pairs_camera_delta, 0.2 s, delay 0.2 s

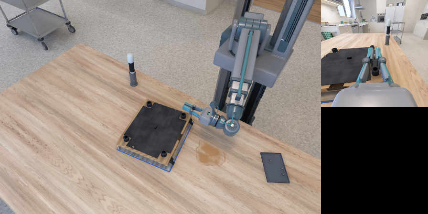R 124 -1 1167, -86 -42 29, 51 -66 55, 5. Base. Camera 1032, -2 -65 -76

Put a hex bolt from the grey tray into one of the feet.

position x=+1 y=+24 z=+28 grip=-1
